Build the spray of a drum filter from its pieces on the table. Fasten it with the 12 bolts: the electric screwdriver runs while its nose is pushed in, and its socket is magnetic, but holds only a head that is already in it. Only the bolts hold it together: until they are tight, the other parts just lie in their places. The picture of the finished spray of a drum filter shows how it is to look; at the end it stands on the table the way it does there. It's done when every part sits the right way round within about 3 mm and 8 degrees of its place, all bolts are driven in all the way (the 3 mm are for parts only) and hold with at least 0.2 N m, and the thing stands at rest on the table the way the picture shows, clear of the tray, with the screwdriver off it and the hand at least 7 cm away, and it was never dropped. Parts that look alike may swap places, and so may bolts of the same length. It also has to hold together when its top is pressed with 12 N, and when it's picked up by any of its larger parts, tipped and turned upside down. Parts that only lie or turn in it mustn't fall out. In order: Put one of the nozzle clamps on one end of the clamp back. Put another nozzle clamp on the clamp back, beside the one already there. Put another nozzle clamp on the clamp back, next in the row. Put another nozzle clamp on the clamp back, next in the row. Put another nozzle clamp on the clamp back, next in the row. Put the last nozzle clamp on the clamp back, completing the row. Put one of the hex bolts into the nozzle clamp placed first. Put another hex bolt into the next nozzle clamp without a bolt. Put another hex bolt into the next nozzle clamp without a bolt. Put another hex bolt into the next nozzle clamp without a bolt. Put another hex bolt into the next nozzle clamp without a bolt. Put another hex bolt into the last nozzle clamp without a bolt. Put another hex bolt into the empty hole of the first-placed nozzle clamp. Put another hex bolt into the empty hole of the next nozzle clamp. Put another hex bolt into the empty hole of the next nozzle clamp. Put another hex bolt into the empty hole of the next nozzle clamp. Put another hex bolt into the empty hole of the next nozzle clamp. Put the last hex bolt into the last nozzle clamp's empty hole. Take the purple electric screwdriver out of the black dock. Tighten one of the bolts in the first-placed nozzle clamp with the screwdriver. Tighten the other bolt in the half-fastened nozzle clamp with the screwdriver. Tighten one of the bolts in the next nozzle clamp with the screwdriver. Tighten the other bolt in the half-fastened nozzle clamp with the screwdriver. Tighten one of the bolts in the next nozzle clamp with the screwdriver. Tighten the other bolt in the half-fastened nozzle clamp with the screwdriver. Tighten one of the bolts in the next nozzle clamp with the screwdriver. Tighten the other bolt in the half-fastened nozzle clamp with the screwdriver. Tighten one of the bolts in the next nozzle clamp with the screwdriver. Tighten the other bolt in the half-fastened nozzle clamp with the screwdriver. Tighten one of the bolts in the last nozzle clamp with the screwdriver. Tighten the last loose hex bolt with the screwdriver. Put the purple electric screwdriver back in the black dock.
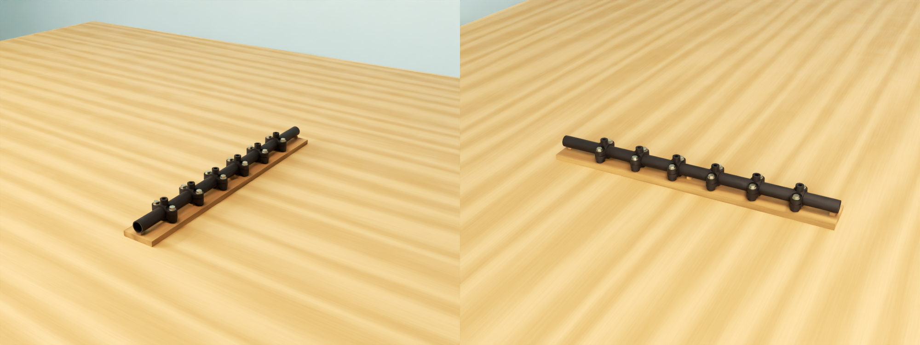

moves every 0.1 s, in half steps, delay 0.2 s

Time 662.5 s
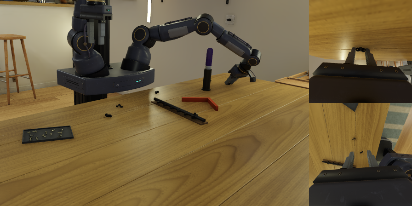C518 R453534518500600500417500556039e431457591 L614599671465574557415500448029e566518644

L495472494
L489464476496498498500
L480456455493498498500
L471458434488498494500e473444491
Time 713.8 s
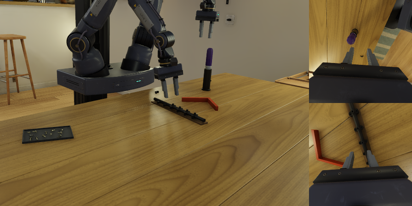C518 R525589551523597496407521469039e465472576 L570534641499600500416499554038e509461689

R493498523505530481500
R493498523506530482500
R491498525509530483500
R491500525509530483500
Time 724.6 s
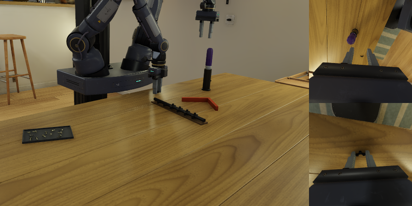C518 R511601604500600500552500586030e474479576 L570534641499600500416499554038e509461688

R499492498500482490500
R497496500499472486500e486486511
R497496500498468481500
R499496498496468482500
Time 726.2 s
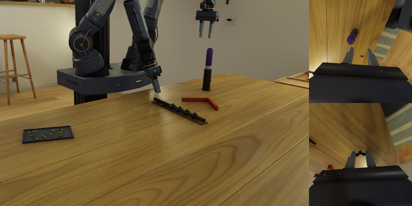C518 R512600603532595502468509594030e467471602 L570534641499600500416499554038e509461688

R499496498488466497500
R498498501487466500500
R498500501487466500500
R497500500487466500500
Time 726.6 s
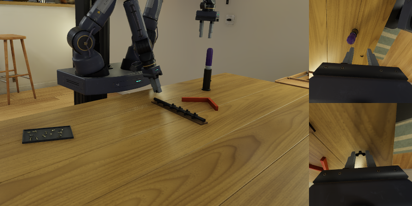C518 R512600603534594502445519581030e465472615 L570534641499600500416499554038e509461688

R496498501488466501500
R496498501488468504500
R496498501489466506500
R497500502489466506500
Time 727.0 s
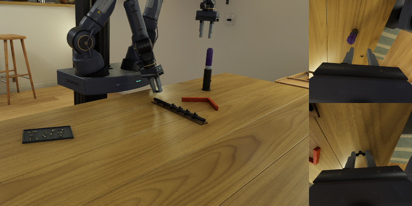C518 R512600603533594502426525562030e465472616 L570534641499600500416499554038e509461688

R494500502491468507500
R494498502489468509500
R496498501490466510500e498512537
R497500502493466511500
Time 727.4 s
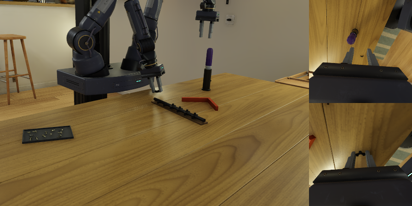C518 R511600604527596502411524539030e465474622 L570534641499600500416499554038e509461688

R497500502493466511500
R496500501493468513500e503514526
R496498501494468515500
R496500501495468514500
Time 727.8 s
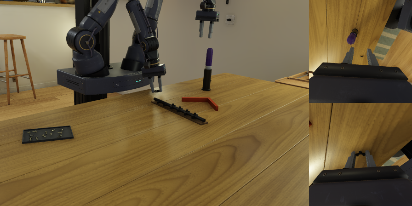C518 R511600604518598502402518513030e465476627 L570534641499600500416499554038e509461688

R497500500497468515500e511514511
R498500501497470515500
R498502501498474514500
R497506500500480510500
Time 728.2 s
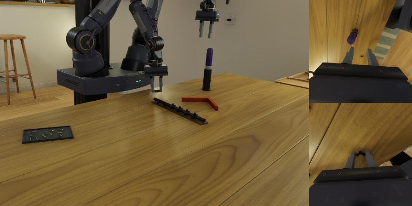C518 R510600604506600501401506488030e467479630 L570534641499600500416499554038e509461688

R497508500501490504500
R498504501
R498502501500500500500
hold
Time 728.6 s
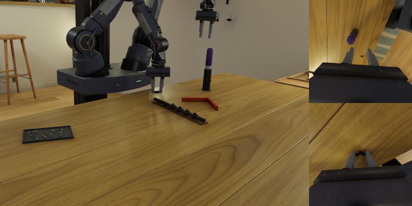C518 R510601604500600501403500476030e470481629 L570534641499600500416499554038e509461688

hold
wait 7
R498500501500500500515
R498500501500500500510
hold
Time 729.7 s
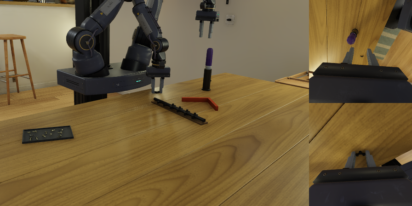C518 R510601604499600501403499476030e470481630 L570534641499600500416499554038e509461688

hold
hold
hold
hold
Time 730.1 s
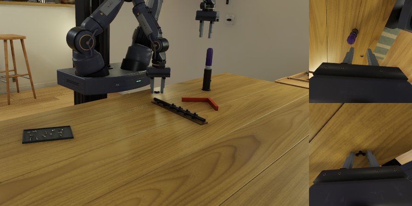C518 R510602605499600501403499476040e470481630 L570534641499600500416499554038e509461688

R497494500
R497488500
R499482498504500499500e492492496
R499476498510500503500
R498472497519500505500
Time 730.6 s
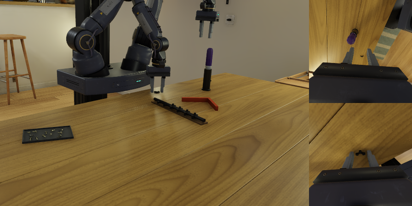C518 R510599605499600502403500476040e469480629 L570534641499600500416499554038e509461688

R498474497528500506500
R499476496532500508500
R500474497535500509500
R499476496533500507500
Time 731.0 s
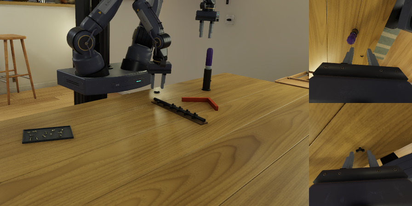C518 R510594604494598521403499476040e471476616 L570534641499600500416499554038e509461688

R499478493533500507500e522504437
R501484489532500508500
R502494486533500510500
R500508487535500509500
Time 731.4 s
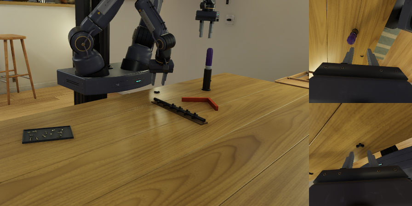C518 R511589602489589544403500476040e475477602 L570534641499600500416499554038e509460688

R500516490533500507500
R498518494525500506500
R498516497514500505500
R497510500
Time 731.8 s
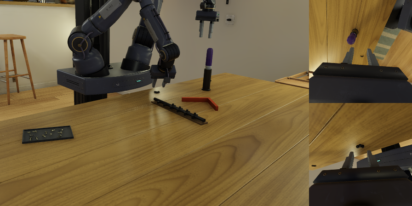C518 R511592600483575563403499475040e483484588 L570534641499600500416499554038e509460689

hold
hold
R499498498
hold
hold
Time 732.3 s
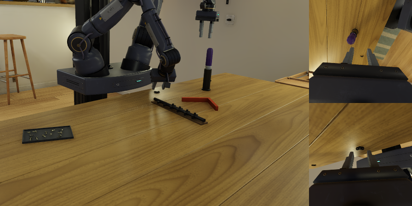C518 R511593600483574565403499475040e484486586 L570534641499600500416499554038e509460689

hold
hold
R497498500502500499500
hold
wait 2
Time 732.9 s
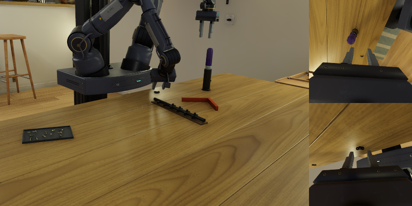C518 R511593599483574566403499475040e484486586 L570534641499600500416499554038e509460689

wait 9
R497500500500500500503
R495504504
R495510509499502498500
R495516516499504498500e507506512
R495520519499504498496
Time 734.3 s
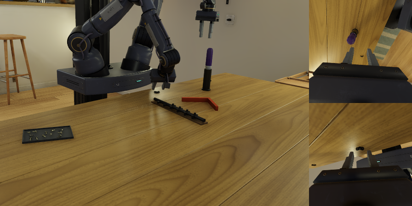C518 R511595600483574565403500476043e484486586 L570534641499600500416499554038e509460689

R495518516
R495514514500502500500
R496510511
R496508508
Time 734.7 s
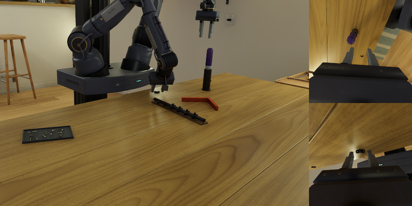C518 R510599604485574566402500478039e486488588 L570534641499600500416499554038e509460689

hold
hold
R497498500500500500488
hold
hold
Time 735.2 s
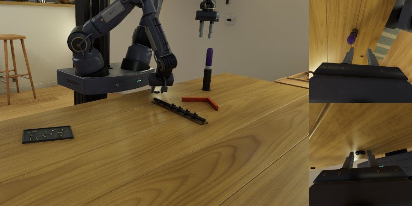C518 R510600605485574566402500478039e486488588 L570534641499600500416499554038e509460688

hold
hold
hold
R497500500500500500496
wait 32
R498494501
R498488501
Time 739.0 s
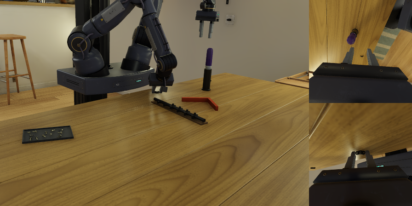C518 R510600605485574566402500478030e486489588 L570534641499600500416499554038e509460688

R499480498499500498500
R499474493496498498500
R501470482488496494500
R502468470477492490500e470466533
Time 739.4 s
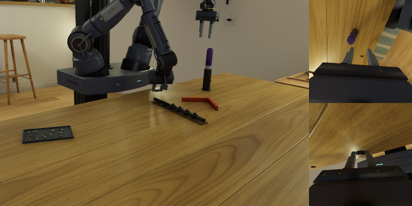C518 R510596604485575564402500478030e484485589 L570534641499600500416499554038e509460688

R501470466470490488500
R504476466468490485500
R504480464465492484500
R502484463466492486500e467476546
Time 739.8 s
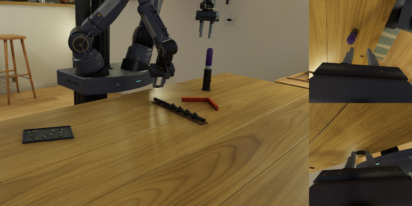C518 R511590597489588547404504471030e476477596 L570534641499600500416499554038e509461689

R503488462466490486500
R503490462466492483500
R502492460466492483500
R502494460468492485500e479492544
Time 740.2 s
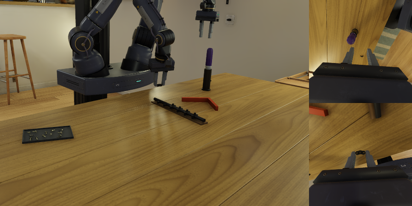C518 R512587589498598522407507464030e469472605 L570534641499600500416499554038e509461688

R503496462465492484500e480492539
R503496462465492484500
R503498462466492483500
R503500462466492483500
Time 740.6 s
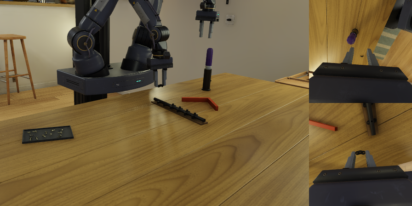C518 R514586580510599497410507456030e464471613 L570534641499600500416499554038e509461688

R502502463466494483500e494504528
R502502463466494483500
R502504463468492482500
R502506463466492483500
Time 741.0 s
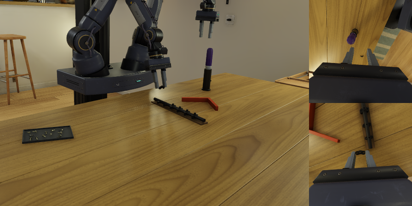C518 R515587572523594473414507450030e463472620 L570534641499600500416499554038e509460688

R502508463466492483500
R503510465465492481500
R502512463468492482500
R502516460469492483500
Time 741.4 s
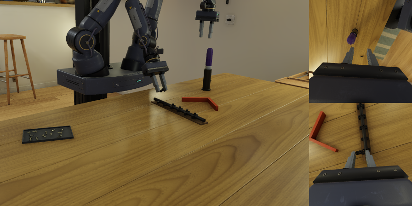C518 R516589564537580453418504443030e467478628 L570534641499600500416499554038e509460688

R503516465477492487500
R502512473489496493500
R498508484
R499502496
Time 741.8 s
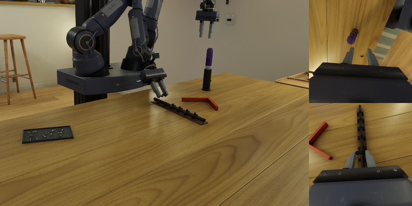C518 R517593557546568442421502439030e476487630 L570534641499600500416499554038e509460688

hold
hold
hold
hold
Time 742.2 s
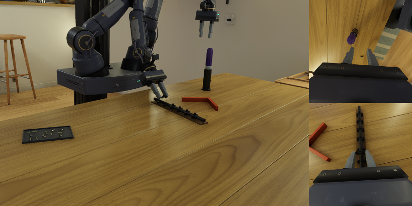C518 R517593556546568443421502439030e476487630 L570534641499600500416499554038e509461688

hold
hold
hold
hold
hold
R497500500499500498500
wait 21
R497498500500500500508
R499500496
R504502492
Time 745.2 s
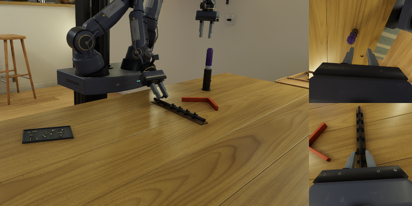C518 R517593556547567442421502439030e477488630 L570534641499600500416499554038e509460688

R509506485
R511508479
R510510480
R506510488
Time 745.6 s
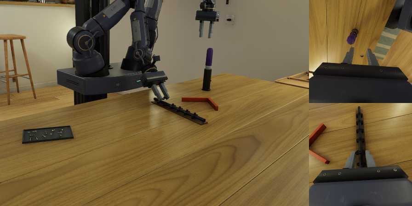C518 R519595553546567442421502439030e479489627 L570534641499600500416499554038e509460688

R502508496
R499508498
R497506500
R497506500
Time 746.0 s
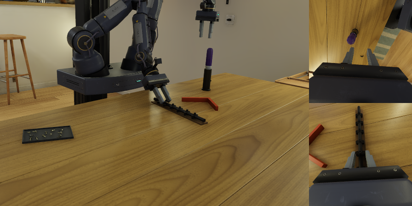C518 R520597551546567442421502439030e482491625 L570534641499600500416499554038e509461688

R496506501
hold
R497502500
hold
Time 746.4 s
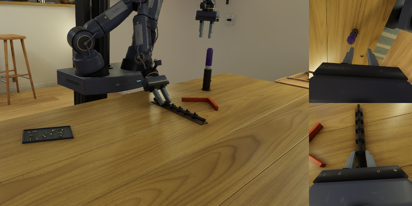C518 R520598551547567442421502439030e483492625 L570534641499600500416499554038e509461688

hold
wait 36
R497500500500500500515 L498500501499502498505
R497500500500500500509 L499506506
R497498500 L503516513500506500500
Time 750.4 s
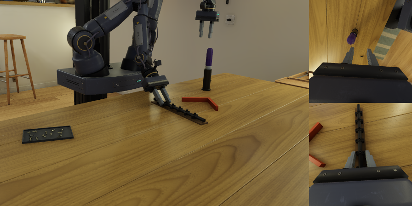C518 R520598551547567442421502439030e483492625 L570534641499600500416499554038e509461689

R498492501 L506524521500518500500
R498482501 L508528524498528501500
R498476501 L507526522497534500497
R496472501 L505524519499536498500
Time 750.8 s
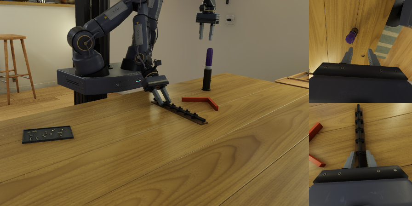C518 R520597551546567442421502439039e482491625 L572539645499600499422499562043e509461688

R492468496500502500500 L504522518498536497500
R484464492504506502500 L505520516496536495507
R464460483509514505500 L506518518496536495500
R448458475512522509500 L504520518495536494500
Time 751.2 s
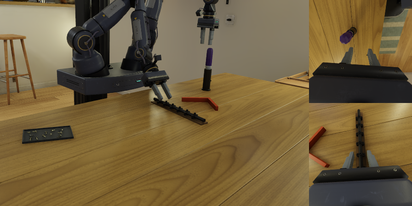C518 R519591551546567442420502440039e476485625 L574545649499600497442502581040e509461689

R445456472515526509500 L504520518494534492500
R445456472517530509500 L503518520494534492500
R443456473519532508500 L505518519494534492500
R443454473519532508500e467480503 L506520518494534489500
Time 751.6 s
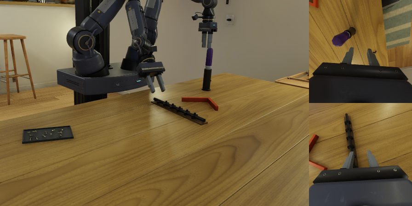C518 R508581546531576443411502454039e467475623 L575549653503600493466508594040e508461691

R442454472519532508500 L506518518493536488500
R446456473521532507500 L505518519493536488500
R446456473519532505500 L505518519491534489500
R445456475518532504500 L505518516491532489500
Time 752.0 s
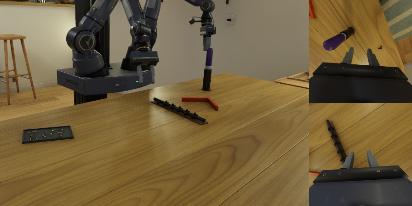C518 R496572540514585450403502477039e460470621 L577554656508599486493515599040e507462694

R445456475520530502500 L504520518492532486500
R446456476521530501500e488484474 L504520518492534486500
R446456476520532500500 L504518518492534486500
R446456473519532498500 L506518518492532486500
